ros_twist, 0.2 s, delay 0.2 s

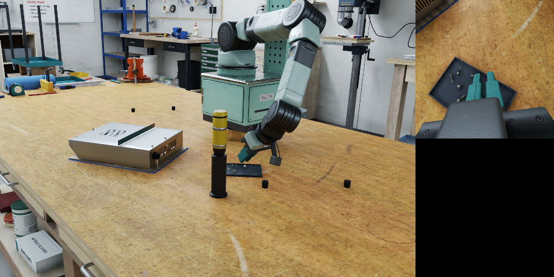R 243 276 797, -5 -69 -72, -100 7 0, 10. Camera 1094 1133 1217, -61 -74 -29, -78 63 1

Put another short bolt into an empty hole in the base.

twist: {linear: {x: 0.000, y: 0.001, z: -0.022}, angular: {x: 0.00, y: 0.00, z: 0.00}}
gripper: {position: 0.010}
